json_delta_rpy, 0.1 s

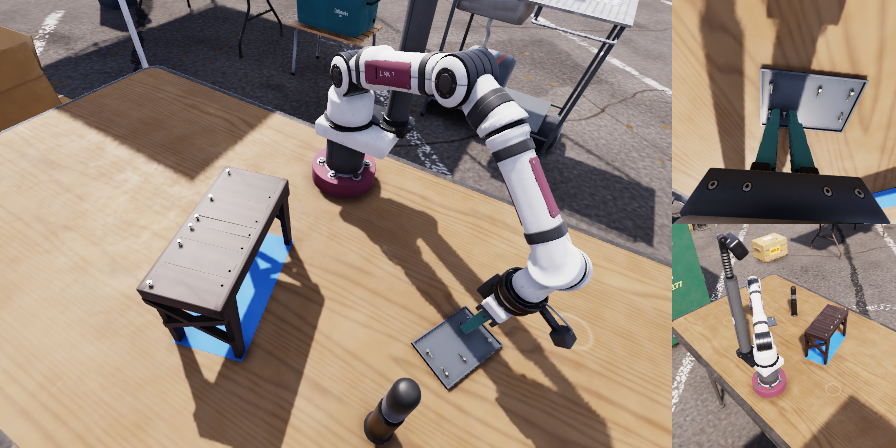R 264 417 31, -6 -12 -99, 89 -46 0, 12. Camera 645 293 619, -59 -28 -76, -49 87 7

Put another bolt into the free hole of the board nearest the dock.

{"arm": {"position": {"x": 0.9, "y": -1.0, "z": -2.7}}}
